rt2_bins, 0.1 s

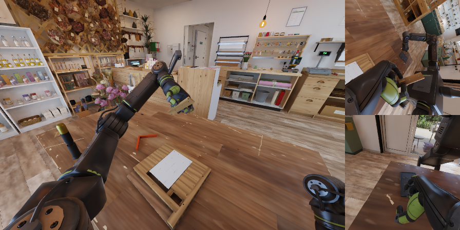R 369 -279 69, -5 -47 -88, -99 12 -1, 32, tips 15 15 109, 16 79 109, 6 43 74, -10 41 66, -21 40 59. L 379 221 405, -88 -45 -15, -45 68 58, 8, tips 17 -30 107, 18 -62 109, 6 -45 63, -10 -43 56, -22 -42 51. Base. Head 35 29. Camera 98 52 561, 72 50 -48, 57 -82 0

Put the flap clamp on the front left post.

0 128 128 128 128 128 128 171 128 128 128 128 128 128 128 128 128 128 128 128 128 128 128 131 129 121 126 118 118 255 128 128 128 128 128 128 128 128 128 128 128 128 128 128 128 128 128 128 128 128
